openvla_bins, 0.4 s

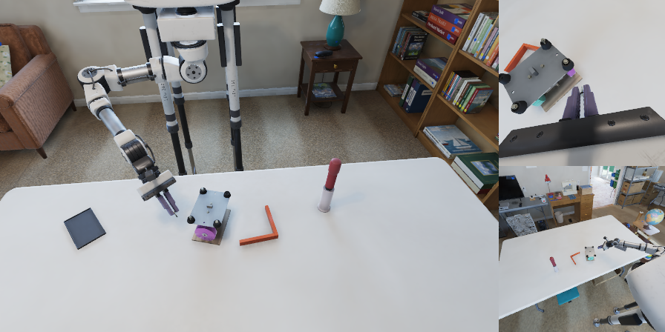R -249 145 941, 51 85 13, -70 50 -50, 8. Base. Camera 851, -1 -73 -69

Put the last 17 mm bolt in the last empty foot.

171 93 117 168 92 153 0 128 128 128
